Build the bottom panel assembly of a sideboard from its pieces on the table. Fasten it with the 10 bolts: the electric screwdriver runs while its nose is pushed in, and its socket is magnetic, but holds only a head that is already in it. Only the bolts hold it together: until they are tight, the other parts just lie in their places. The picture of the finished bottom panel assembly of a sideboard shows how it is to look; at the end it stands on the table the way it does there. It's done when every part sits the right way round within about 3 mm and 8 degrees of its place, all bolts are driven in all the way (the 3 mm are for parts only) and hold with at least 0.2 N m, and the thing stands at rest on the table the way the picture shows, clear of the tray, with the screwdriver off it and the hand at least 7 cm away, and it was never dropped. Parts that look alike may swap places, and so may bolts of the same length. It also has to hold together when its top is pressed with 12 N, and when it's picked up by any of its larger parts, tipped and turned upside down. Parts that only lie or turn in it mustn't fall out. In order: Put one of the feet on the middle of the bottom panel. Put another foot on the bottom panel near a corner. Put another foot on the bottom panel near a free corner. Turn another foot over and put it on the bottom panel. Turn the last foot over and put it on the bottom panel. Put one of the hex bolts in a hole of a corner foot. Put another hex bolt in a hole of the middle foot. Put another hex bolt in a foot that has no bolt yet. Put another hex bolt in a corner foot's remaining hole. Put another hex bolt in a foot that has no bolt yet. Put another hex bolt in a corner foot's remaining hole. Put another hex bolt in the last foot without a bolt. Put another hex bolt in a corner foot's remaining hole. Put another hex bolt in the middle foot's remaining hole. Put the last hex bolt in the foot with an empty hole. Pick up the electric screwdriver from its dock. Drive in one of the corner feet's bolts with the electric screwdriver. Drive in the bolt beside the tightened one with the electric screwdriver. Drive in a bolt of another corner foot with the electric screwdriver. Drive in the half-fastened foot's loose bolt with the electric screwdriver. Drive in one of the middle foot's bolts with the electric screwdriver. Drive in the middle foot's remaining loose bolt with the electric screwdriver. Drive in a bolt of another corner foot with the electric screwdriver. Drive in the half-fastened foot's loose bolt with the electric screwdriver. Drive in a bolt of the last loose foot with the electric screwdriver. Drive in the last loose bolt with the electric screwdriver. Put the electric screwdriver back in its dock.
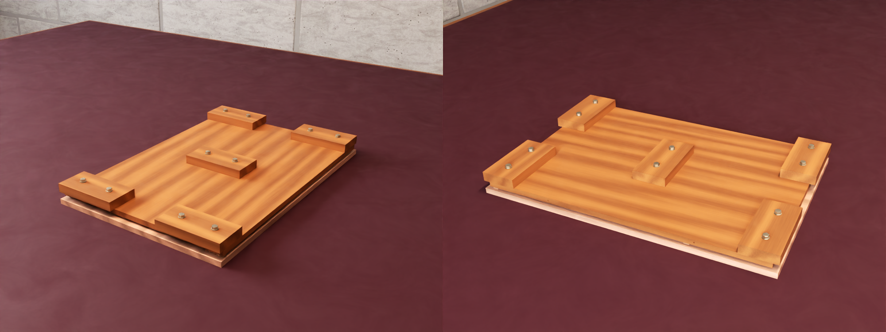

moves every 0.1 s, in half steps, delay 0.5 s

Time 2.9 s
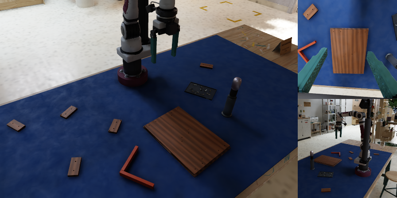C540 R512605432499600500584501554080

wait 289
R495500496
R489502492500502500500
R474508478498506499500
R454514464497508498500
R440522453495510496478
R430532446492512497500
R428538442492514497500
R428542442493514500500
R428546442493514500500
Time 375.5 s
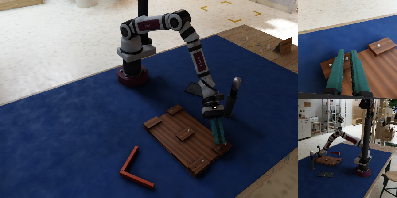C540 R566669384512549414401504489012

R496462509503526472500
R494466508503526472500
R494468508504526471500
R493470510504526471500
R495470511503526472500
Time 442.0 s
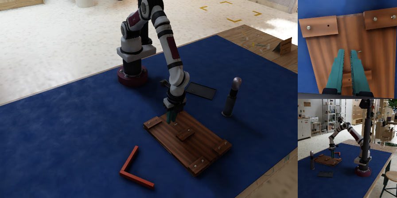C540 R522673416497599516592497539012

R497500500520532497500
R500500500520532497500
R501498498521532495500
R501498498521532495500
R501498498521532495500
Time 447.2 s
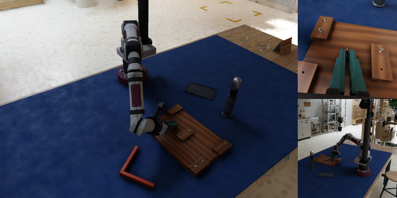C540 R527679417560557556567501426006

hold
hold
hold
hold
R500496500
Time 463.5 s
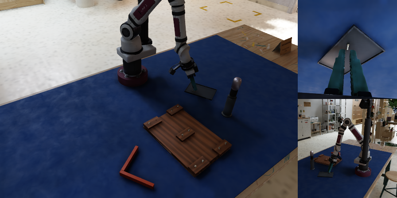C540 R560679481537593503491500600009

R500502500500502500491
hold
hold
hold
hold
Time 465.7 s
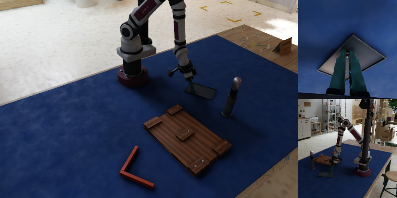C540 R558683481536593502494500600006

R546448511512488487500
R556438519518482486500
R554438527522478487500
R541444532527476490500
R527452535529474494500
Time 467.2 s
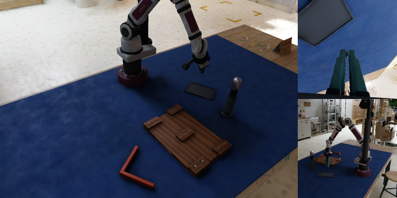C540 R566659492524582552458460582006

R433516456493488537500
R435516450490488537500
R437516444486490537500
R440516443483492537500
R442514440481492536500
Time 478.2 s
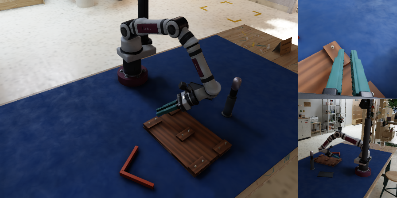C540 R509670428416554504508506599014

R537486524497538490500
R539484521497538490500
R540482520497538490500
R541482518497538490500
R544482515499538492500
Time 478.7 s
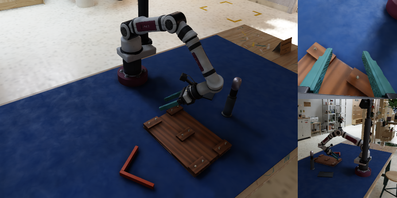C540 R515666437427563526540509591060

R543482512500538493500
R543482509502538494500
R544482505502538494500
R543480502502538494500
R542480501502538494500
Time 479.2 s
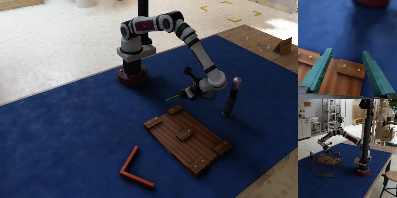C540 R524662442443570544566507575060

R541480498503540492500
R541480495505540494500
R540480492506538495500
R540482492506536495500
R540482490506538495500
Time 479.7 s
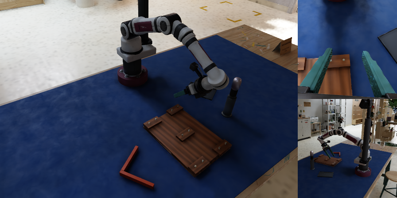C540 R537656444467573560589503545060

R538482488509538494500
R537484487509538494500
R537484487509538494500
R537486487512538494500
R536486484512536494500
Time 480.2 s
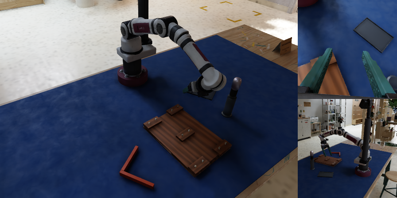C540 R547651442493571570599497513060

R536488484514536495500
R537490483515536493500
R539492484516536492500
R541494485516536492500
R541496485518534493500
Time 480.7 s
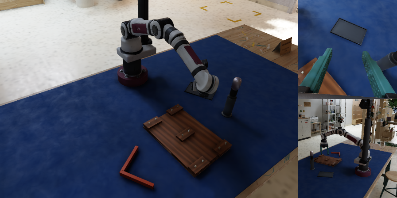C540 R556647440518566573598493482060

R545500486518534493500
R548504488518534493500
R553508492519532491500
R558512495519528491500
R550516499515522493500
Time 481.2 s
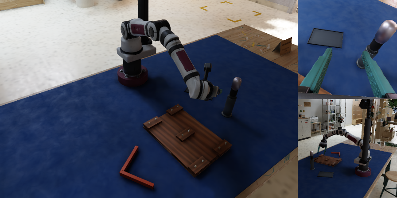C540 R567645435547553571586493449060

R534514500508516496500
R519508501504508498500
hold
R502502501
hold
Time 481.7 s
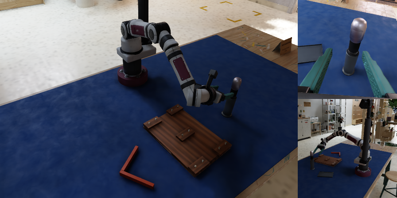C540 R578645433566539564570498428060

hold
hold
hold
hold
hold
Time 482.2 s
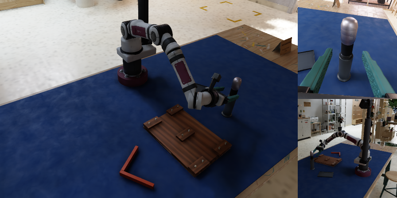C540 R585648433573534559563501422060

hold
R503502502
R506502505
R513506512
R521512518501500498500
R528514523
R529514524
R526514522
R523512519
R517508515
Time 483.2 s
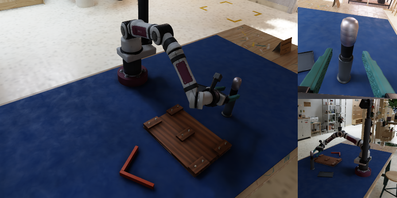C540 R586648434573534559563501422060

R511504508
R505502504
hold
hold
R500500500500500500460
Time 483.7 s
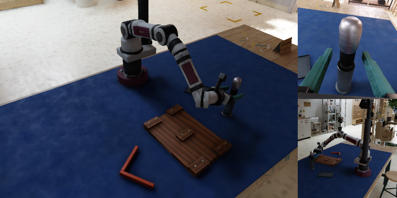C540 R593652440573533560563501422060

R500500500500500500460
R500500500500500500460
R500500500500500500460
R500500500500500500464
hold
hold
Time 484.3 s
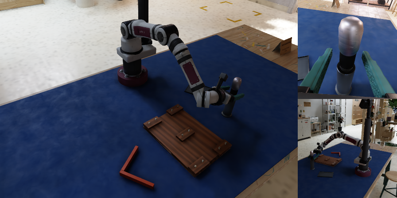C540 R594652441573533560563501422060

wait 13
R500498500
R500494500
R500482500
R500464500
R500446500
R500428500
R500416500
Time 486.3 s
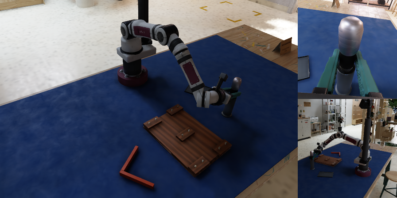C540 R594652441573533560563501422029

R500412500
R493416500501502498500
R471430499501506498500
R450448498501510498500
R428472497500512500500
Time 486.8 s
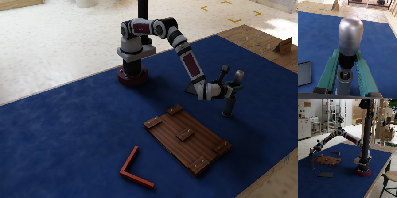C540 R594642441573534559563501422029

R412492498500514500500
R404504496500514500500
R404510496499514502500
R404516496500514503500
R406522496500516503500
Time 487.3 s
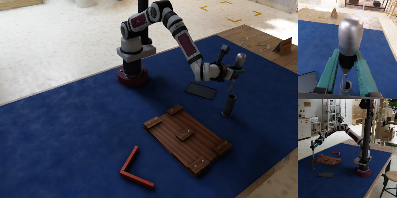C540 R589623441576533556559501419029

R406526496502516501500
R408530497502514501500
R408534497500514503500
R411538497499516502500
R415544497499514502500
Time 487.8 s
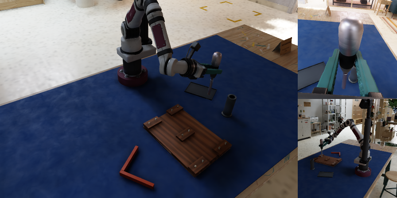C540 R565623440584533544546500411029

R424544499500512503500
R446534500502508501500
R468522499500504500500
R487512501
hold
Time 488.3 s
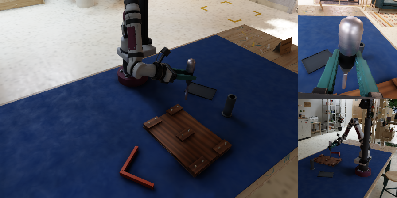C540 R543630439589533532534501406029

hold
hold
hold
R500500500500502500500
hold
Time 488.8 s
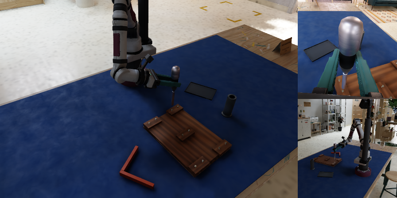C540 R529638439591534525526500403029

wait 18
R500506500500498500500
R501518498501498498500
R503526500
R503530500
R500522500
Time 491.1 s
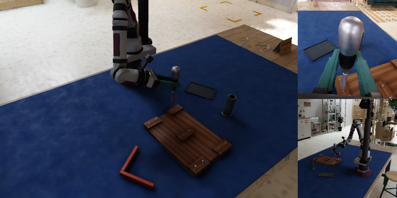C540 R529638439591534524525501403029

R498512499
R500506500
R500506500
R500506500
R499508502
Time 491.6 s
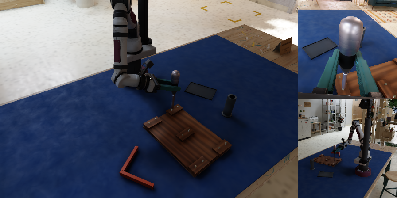C540 R530643439591533525526501404029

R500510500
R500510500
R500510500
hold
hold
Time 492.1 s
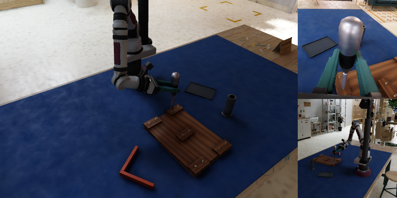C540 R529646439591533525526501403029

hold
hold
hold
hold
R500506500
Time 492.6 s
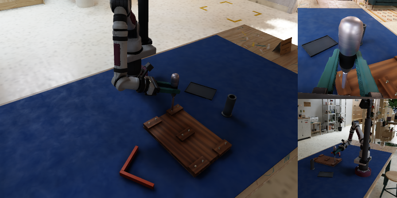C540 R529647438591533525526501403029

hold
hold
hold
hold
hold
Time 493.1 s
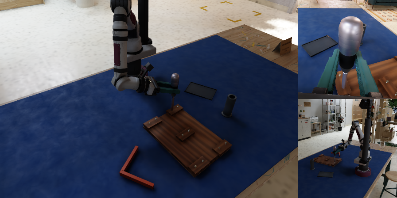C540 R529647439591533525526501403029

R502506501
hold
hold
hold
hold
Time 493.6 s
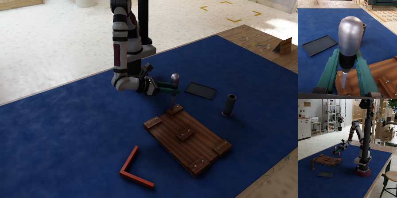C540 R529647438591533525526501403029

hold
R500506500
hold
hold
hold
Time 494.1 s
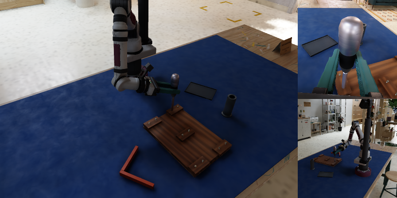C540 R529647439591533525526501403029

hold
hold
hold
R502506501
hold
